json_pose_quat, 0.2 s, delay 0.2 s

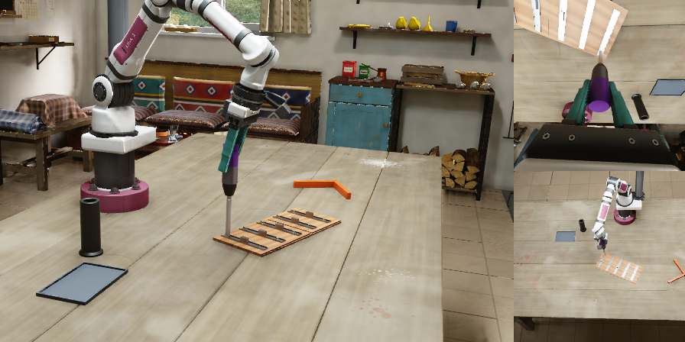R 350 -141 933, -26 3 -96, -11 -99 0, 33. Camera 752 -1339 1242, -26 93 -25, 96 28 4
{"arm": {"position": [0.350, -0.141, 0.933], "rotation": [0.009, -0.989, 0.057, 0.133], "gripper": 0.033}}

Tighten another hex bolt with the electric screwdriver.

{"arm": {"position": [0.350, -0.141, 0.929], "gripper": 0.024}}
